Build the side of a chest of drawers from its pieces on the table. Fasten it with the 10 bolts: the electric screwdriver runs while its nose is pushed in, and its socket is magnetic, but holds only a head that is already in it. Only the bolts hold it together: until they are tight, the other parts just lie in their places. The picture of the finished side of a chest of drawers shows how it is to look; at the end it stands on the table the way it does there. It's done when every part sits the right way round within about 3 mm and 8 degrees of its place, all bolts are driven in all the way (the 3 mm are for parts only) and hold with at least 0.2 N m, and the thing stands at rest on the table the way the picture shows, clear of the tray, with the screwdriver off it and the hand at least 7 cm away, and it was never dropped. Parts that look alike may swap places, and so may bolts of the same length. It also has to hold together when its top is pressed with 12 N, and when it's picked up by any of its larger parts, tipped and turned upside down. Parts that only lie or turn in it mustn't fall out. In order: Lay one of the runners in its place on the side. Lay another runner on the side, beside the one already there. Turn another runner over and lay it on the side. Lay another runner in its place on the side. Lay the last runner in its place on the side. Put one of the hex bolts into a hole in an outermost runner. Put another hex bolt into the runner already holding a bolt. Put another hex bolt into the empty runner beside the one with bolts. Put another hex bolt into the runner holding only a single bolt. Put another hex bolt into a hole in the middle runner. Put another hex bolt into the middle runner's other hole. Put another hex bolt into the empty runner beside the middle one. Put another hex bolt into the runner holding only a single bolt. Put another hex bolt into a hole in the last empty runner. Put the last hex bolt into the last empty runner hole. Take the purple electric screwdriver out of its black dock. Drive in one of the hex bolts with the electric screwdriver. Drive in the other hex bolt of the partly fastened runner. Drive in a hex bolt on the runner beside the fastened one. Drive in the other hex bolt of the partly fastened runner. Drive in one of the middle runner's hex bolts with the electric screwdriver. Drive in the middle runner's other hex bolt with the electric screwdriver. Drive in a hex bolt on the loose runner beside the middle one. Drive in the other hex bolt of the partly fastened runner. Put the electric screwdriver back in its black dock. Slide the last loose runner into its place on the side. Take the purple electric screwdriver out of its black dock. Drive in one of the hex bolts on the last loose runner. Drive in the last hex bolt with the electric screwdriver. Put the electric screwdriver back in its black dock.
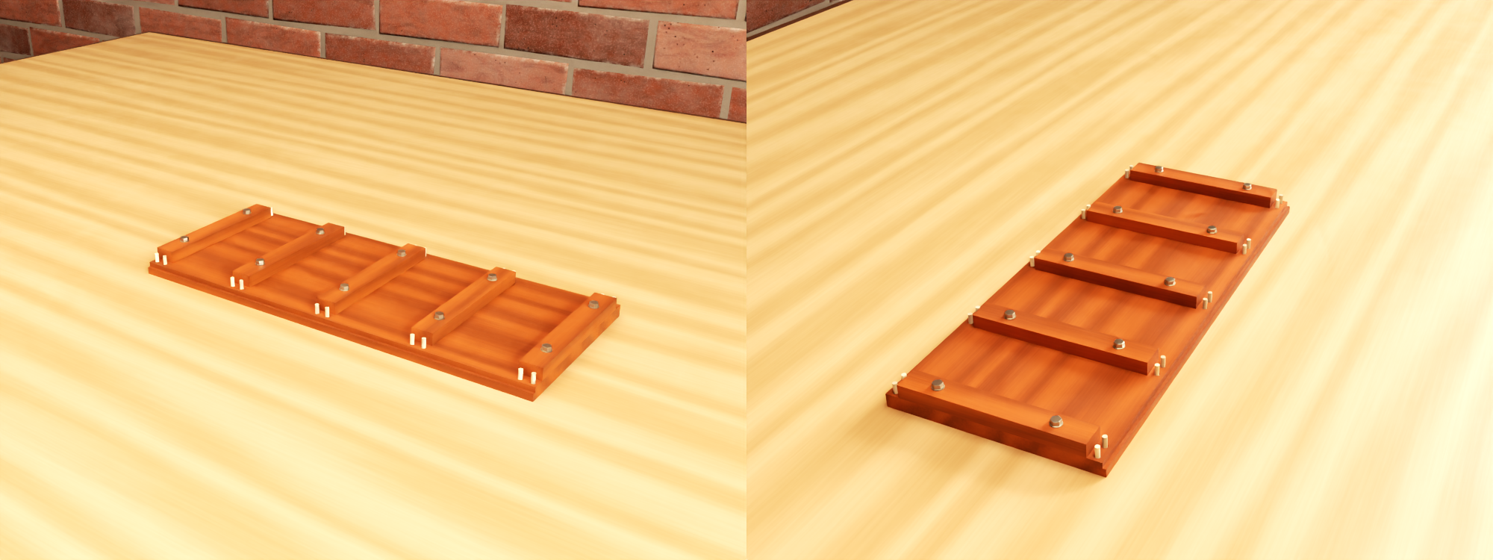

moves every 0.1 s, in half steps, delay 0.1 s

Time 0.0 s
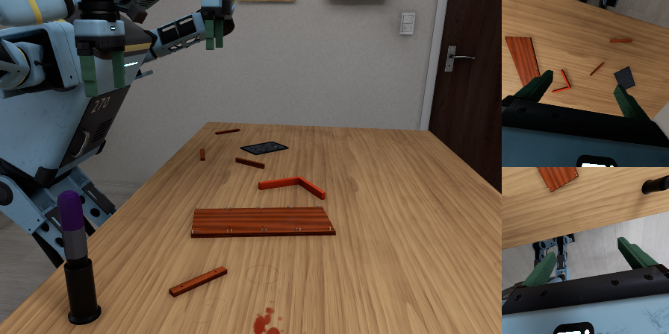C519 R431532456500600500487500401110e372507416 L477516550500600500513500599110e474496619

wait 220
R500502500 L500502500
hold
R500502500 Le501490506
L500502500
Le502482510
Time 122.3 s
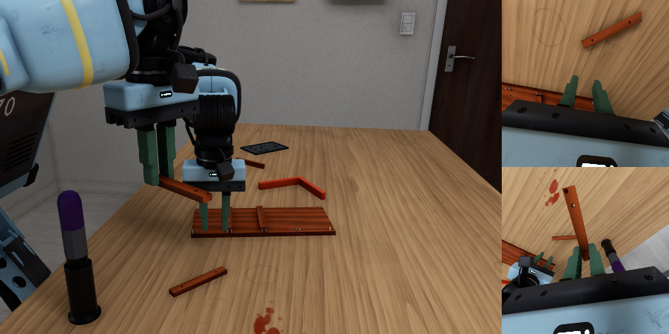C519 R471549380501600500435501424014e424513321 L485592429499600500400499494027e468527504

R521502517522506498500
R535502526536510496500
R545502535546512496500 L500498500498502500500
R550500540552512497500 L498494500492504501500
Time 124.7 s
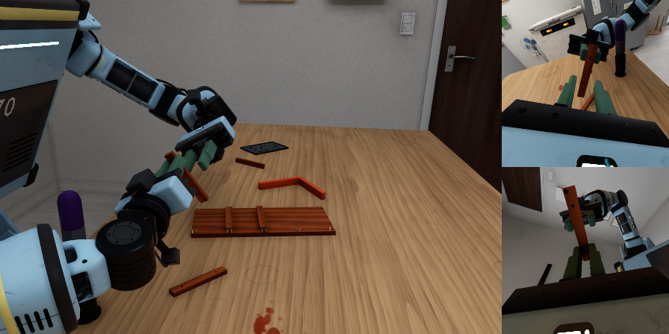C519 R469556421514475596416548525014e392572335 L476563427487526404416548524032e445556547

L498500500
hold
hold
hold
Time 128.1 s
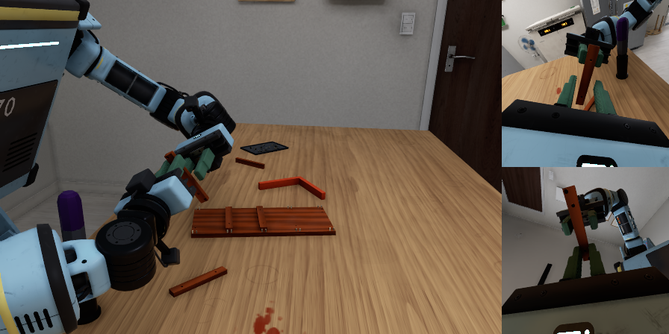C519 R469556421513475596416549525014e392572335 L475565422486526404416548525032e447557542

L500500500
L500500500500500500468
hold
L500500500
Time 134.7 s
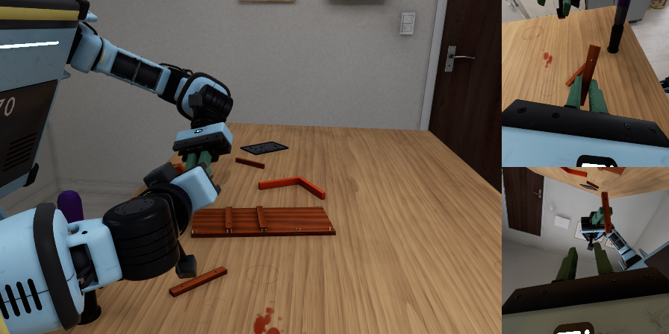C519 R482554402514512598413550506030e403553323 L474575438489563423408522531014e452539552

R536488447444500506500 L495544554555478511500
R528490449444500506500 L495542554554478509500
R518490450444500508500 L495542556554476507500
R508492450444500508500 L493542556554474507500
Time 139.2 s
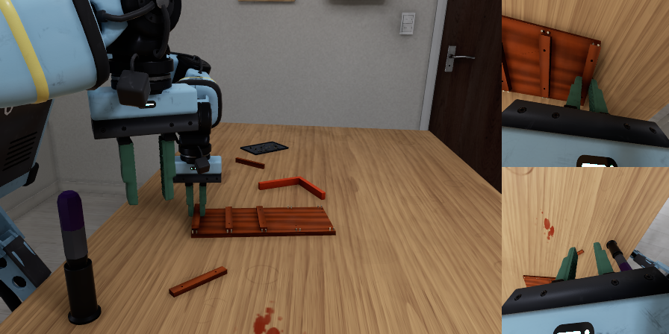C519 R471549365500600500407500463030e415515316 L472601465500600499400500494014e460533541

L499506504
L499508504
L499508504
L498506502
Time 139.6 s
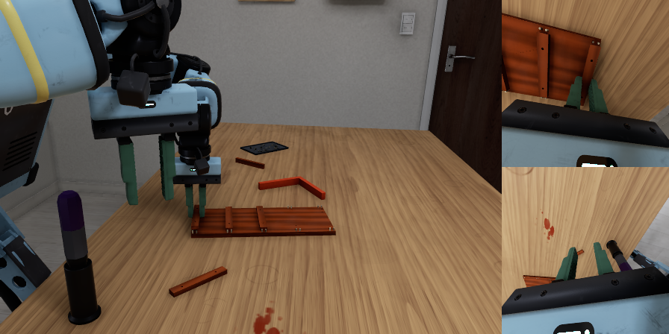C519 R471549365500600500407500463030e415515316 L472603466500600499400500494014e460534541

L498506500
L500506500
L500506500
hold
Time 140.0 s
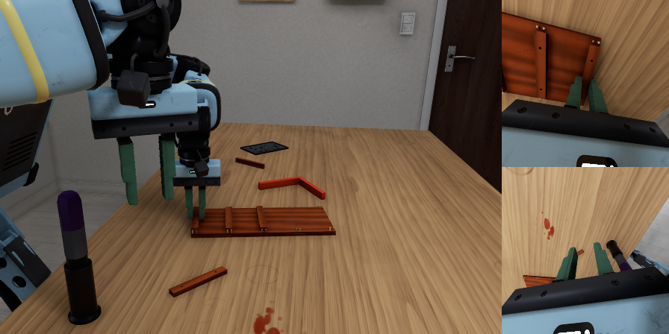C519 R471549365500600500407500463030e415515316 L472604466500600499400500494014e460534541

hold
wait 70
L500504502500500500515
L500504502500500500513
L500502500
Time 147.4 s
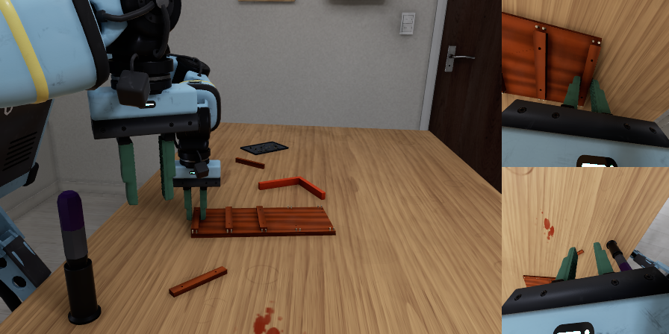C519 R471549365500600500407500463030e415515316 L472604466500600499400500494029e460535541

hold
R500502500
R499506506500494500500 L500492500
R500514514500484500504 L500480500
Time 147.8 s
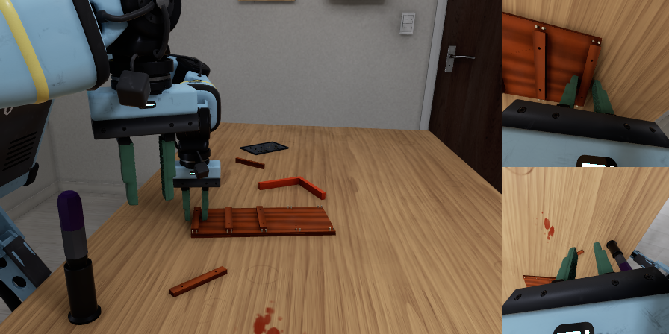C519 R471550365500600500408500461030e416515316 L472604466500600499400500494027e460534541

R505532530500462500500e516508509 L500454500
R508548545500440500497 L500438500
R510560559500426500500 L500448500
R511564565500418500500 L500468500
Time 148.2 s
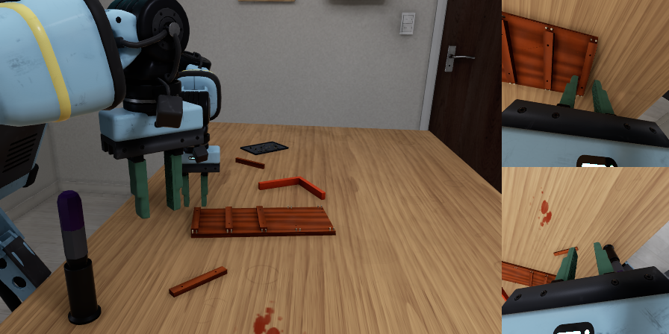C519 R473559374500600500430500428031e421519319 L472593466500600499400500494027e461530542

R511570565500416500500 L498488500
R513570565500416498500e533526537
R513568565500416498500
R513566565502414500500
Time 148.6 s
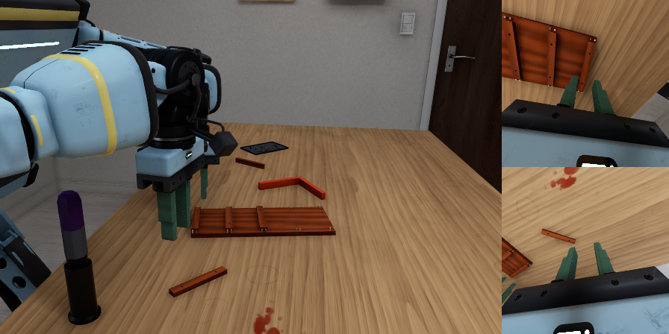C519 R476574388501600500486500401031e428525328 L471591466500600499400500494027e461529542

R512570567500414502500 L500502500
R513566565500416500500
R510562559502424498500e528520544
R508558549502434498500
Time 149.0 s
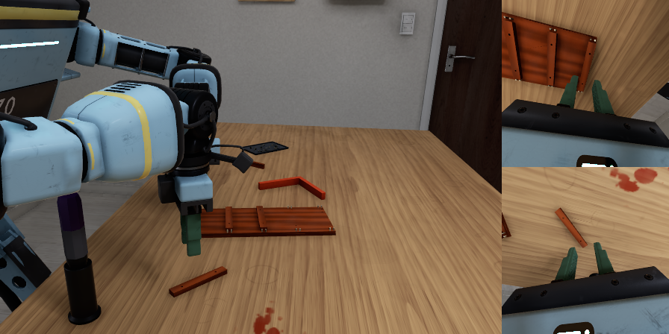C519 R478588402500600500546500411031e435532338 L472592466500600499400500494027e461529542

R506550534500454500500
R503544518500476500500
R501534506
R498522502
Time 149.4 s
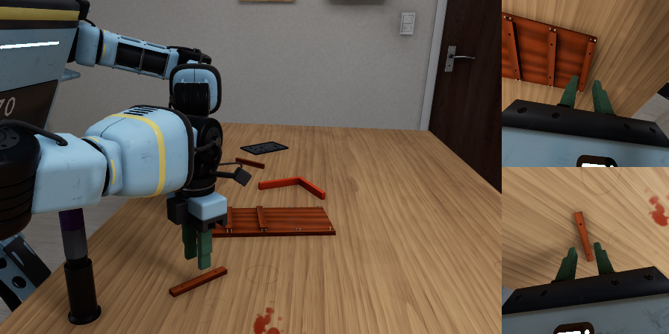C519 R479598407500600500564500423031e437535343 L471591466500600499400500494027e461529542

R500510500
R500504500500500500500
hold
hold
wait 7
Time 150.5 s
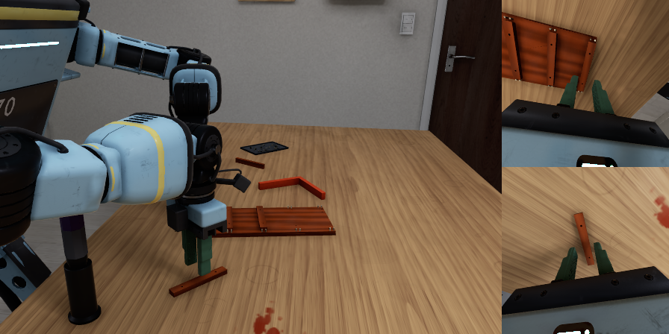C519 R479599407500600500564500423031e437536343 L471592466500600499400500494027e461529542

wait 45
R500508500
R502520500
R502528502
R502528502
R500522500
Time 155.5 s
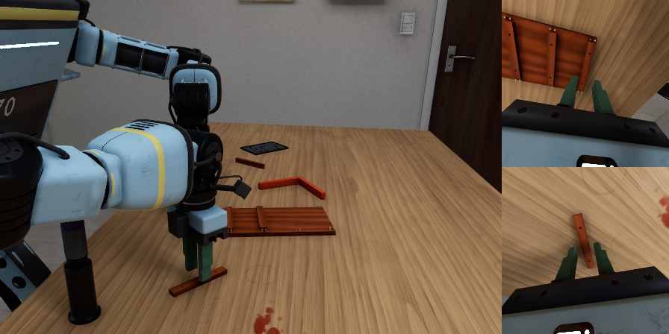C519 R479604407500600500564500423031e436539344 L471592466500600499400500494027e461529542

R500514500
R500506500
hold
R500500500500500500469
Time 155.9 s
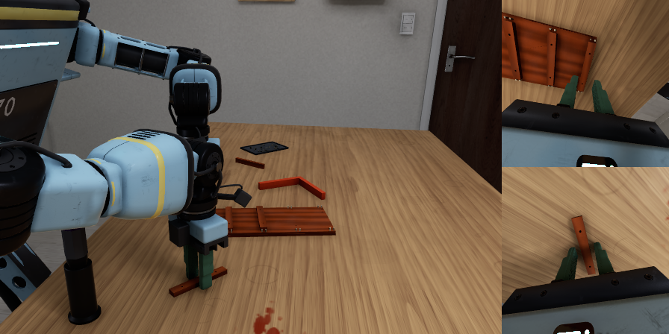C519 R479606407500600500564500423031e436539344 L471591466500600499400500494027e461529542

hold
hold
hold
hold
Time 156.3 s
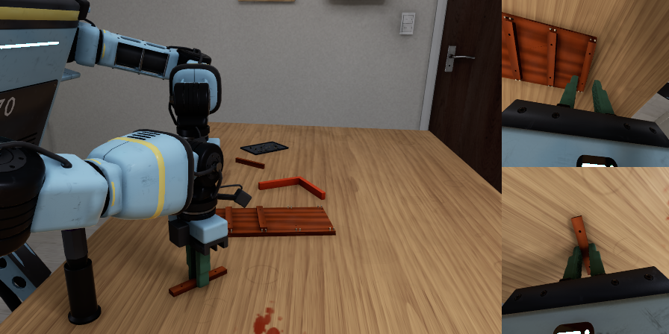C519 R479606407500600500564500423014e436540344 L471592466500600499400500494027e461529542

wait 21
R500496500
R500488500
R502472498500496500500
R505454493500492500500
R515448481500480500500
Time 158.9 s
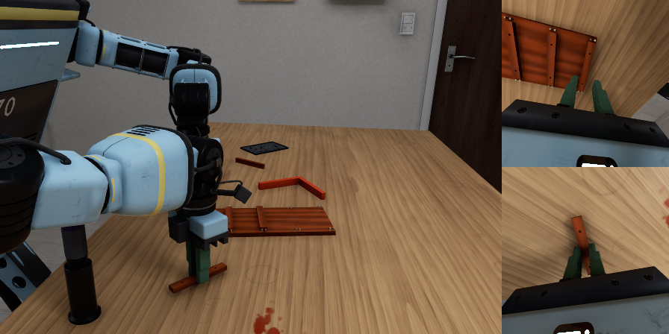C519 R480602407500600500566500425014e436537343 L471592466500600499400500494027e461529542

R532456462500458500500e503462483
R547468443500438500500
R558476433500426500500
R561480431500424500500
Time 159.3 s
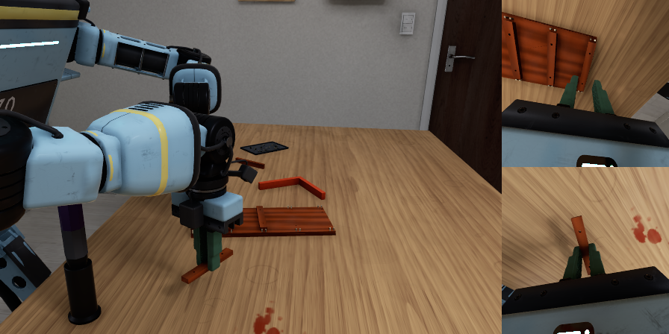C519 R487593397500600500588500452014e437530339 L471591466500600499400500494027e461529542

R560480433500426500500
R549482443500436498500
R532488464500456498500
R517494483498478498500
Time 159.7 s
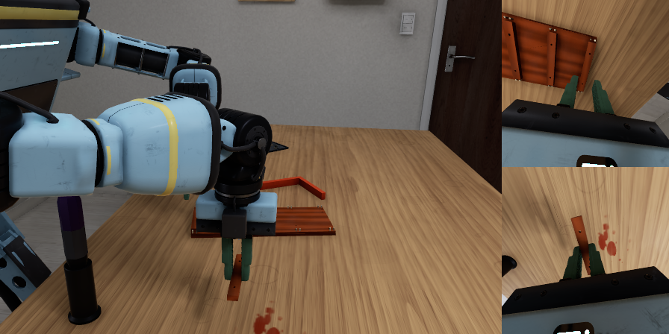C519 R498589384500600500600500500014e437526338 L471592466500600499400500494027e461529542

R505500495498492500500
hold
R500500500
R500500500
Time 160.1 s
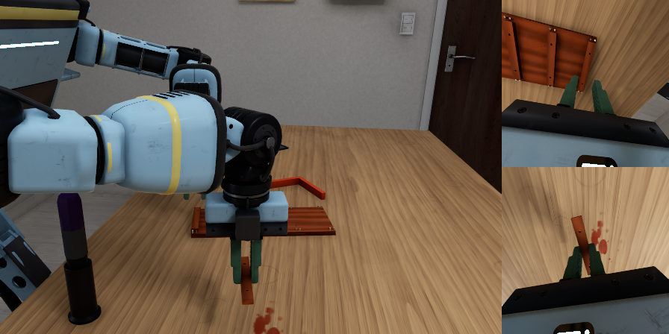C519 R500589383500600499600500506014e437526339 L471591466500600499400500494027e461529542

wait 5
B501503500
B501507500
B502511500
B502514500
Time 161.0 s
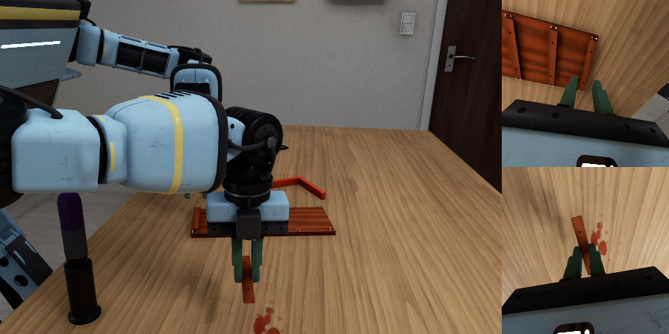C519 R500589385500600500600500506014e438526341 L472591468500600499400500494027e462529545

B503518500
B504521500
B505524500
B505527500
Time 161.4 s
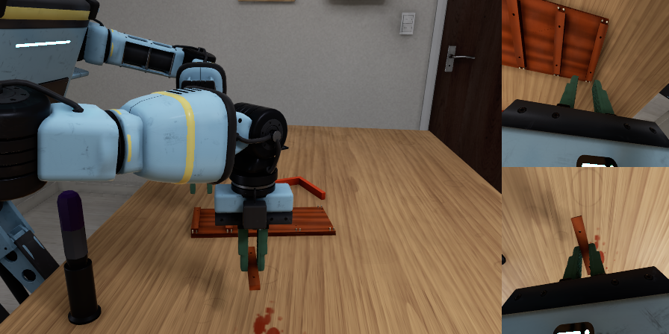C519 R503589394500600500600500506014e441526350 L475591477500600499400500494027e465529553

B505530500
B505532500
B506534500
B507536500
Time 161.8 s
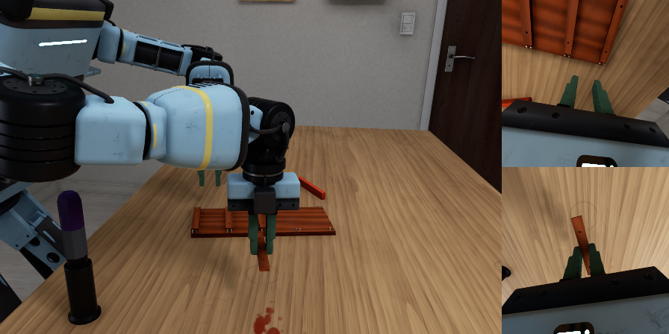C519 R507589407500600499600500506014e445526363 L479591490500600499400500494027e469529566

B507537500
B507538500
B507539500
B507539501
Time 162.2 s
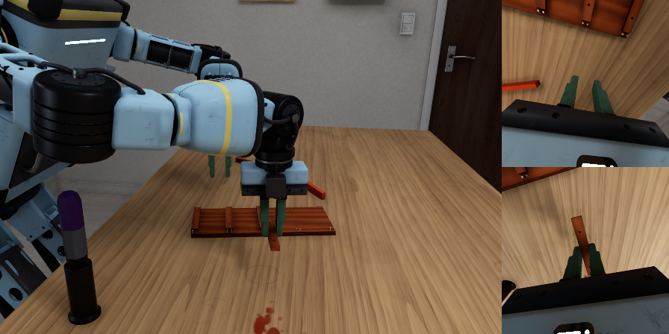C519 R512589423500600499600500506014e450526379 L484591506500600499400500494027e474529582

B507539501
B507539500
B506538500
B506537500
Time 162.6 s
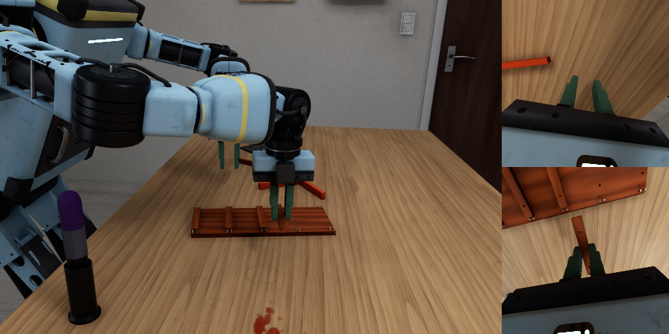C519 R518589439500600499600500506014e455526395 L489592522500600499400500494027e479529599

B506535500
B506533500
B506531500
B506529500
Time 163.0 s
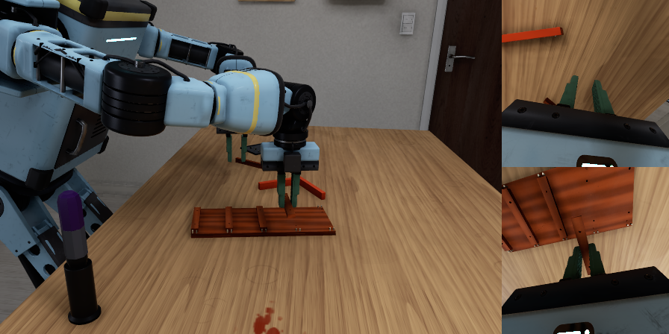C519 R522589453500600499600500506014e460526409 L494592536500600499400500494027e483529613

B505527500
B504524500
B503520500
B503517500
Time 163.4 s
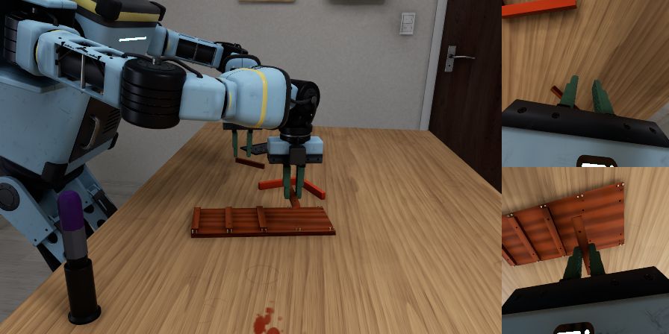C519 R525589464500600499600500506014e463526419 L497592547500600499400500494027e486529623

L500500498 B503513500
B502510500
B501506500
hold
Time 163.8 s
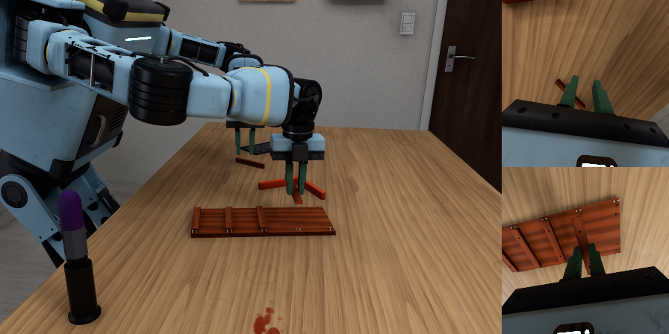C519 R527589468500600499600500506014e464526424 L498592551500600499400500494027e488529627

hold
hold
hold
hold
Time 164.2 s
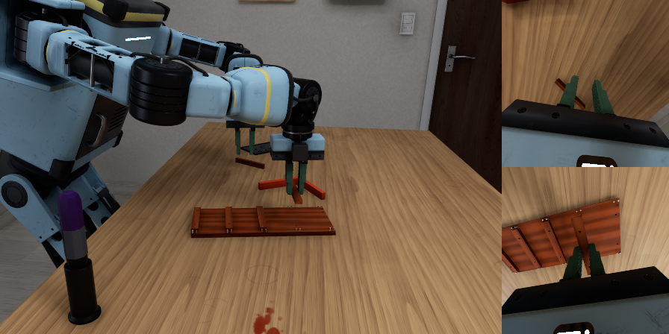C519 R527589468500600499600500506014e464526423 L498592551500600499400500494027e488529627

hold
hold
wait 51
R500508500 L501500504500496500500
R500520498 L499500508500490500503
